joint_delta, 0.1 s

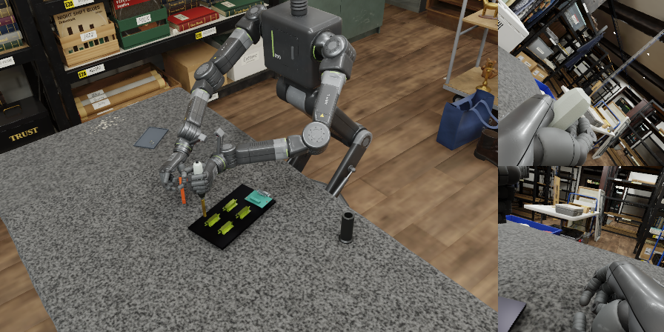R joints 66 -3 -77 40 26 -20 72, 690 125 85, 25 51 -82, 94 6 33, 2, tips 17 35 106, 18 59 108, 7 44 74, -10 40 66, -21 39 59. L joints 51 26 -58 70 132 56 5, 727 235 226, 96 -29 5, -28 -95 -14, 0, tips 34 -65 102, 21 -41 64, 5 -39 65, -10 -35 60, -22 -33 58. Torso joints 294. Base. Camera 1222 1295 1155, -46 -64 -61, -78 62 -5

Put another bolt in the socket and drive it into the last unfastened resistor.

Rt500501500i500500500m500500499r500500500l500500500 L500501500502504500494500t500500500i500494493m500492495r499492494l500493492 B500500500
